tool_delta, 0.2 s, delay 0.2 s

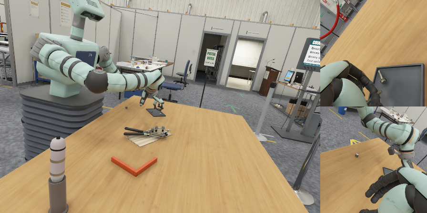R -62 308 986, -29 96 1, 3 0 100, 20, tips 12 23 104, 20 56 106, 5 56 105. L 45 427 1242, 1 100 4, -96 0 27, 0, tips 15 -33 89, 16 -44 91, 5 -38 53. Base. Camera 449, 4 30 95, 99 -14 0

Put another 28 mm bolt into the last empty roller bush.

R500500500500500500499t500500500i500500500m500500500 L538507492502483521500t501491495i502510493m500500500 B500500500
